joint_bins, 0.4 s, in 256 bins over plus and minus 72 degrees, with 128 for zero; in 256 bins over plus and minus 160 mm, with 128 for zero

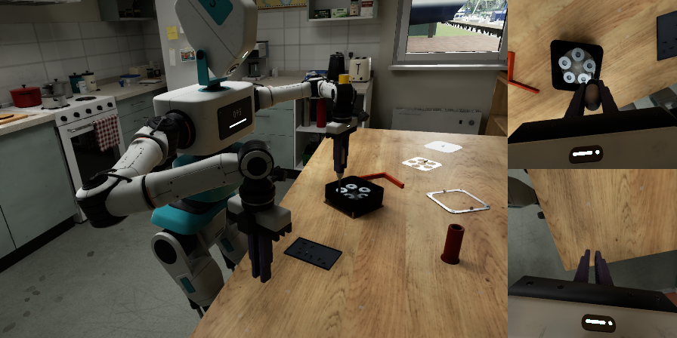R joints 70 71 -58 105 -93 104 -43, 420 -391 162, 0 0 -100, 97 -26 0, 12. L joints 94 54 -87 113 94 -95 45, 420 232 166, 1 1 -100, -26 -97 -1, 29. Torso joints 315. Base. Camera 705 -909 650, -45 80 -39, 88 47 -5

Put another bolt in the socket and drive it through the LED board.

128 128 128 128 128 128 128 25 128 128 128 128 128 128 128 0 128 128 128 128
